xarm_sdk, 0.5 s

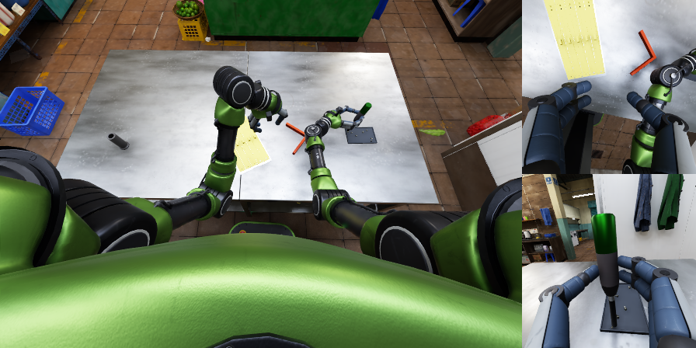R 661 -407 895, 18 -98 5, -98 -18 0, 23, tips 0 -21 144, 12 19 145, -12 19 146. L 480 1 1047, 18 -7 -98, 26 -96 12, 50, tips 0 34 145, 12 -33 146, -12 -33 146. Base. Camera 90 2 1577, 36 2 -93, 6 -100 0
right.set_servo_cartesian([660.5, -407.4, 895.1, 2.4, -87.4, 98.2])
right.set_gripper_position(156)
right.move_thumb(0.0, -21.0, 144.0)
right.move_index(11.5, 19.3, 145.3)
right.move_middle(-11.5, 19.3, 145.6)
left.set_servo_cartesian([479.8, 0.8, 1047.2, 173.2, -8.8, 16.2])
left.set_gripper_position(337)
left.move_thumb(0.0, 34.3, 145.1)
left.move_index(11.5, -32.7, 146.0)
left.move_middle(-11.5, -32.8, 146.5)
base.move(0.0, 0.0, 0.0)

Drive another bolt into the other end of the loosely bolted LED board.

right.set_servo_cartesian([660.4, -407.8, 887.3, -5.4, -84.7, 105.9])
right.set_gripper_position(58)
right.move_thumb(0.0, -3.6, 137.5)
right.move_index(11.5, 5.1, 140.1)
right.move_middle(-11.5, 4.6, 139.7)
left.set_servo_cartesian([479.6, 0.6, 1047.3, 173.2, -8.8, 16.2])
left.set_gripper_position(338)
left.move_thumb(0.0, 34.6, 145.1)
left.move_index(11.5, -33.0, 146.0)
left.move_middle(-11.5, -32.6, 146.5)
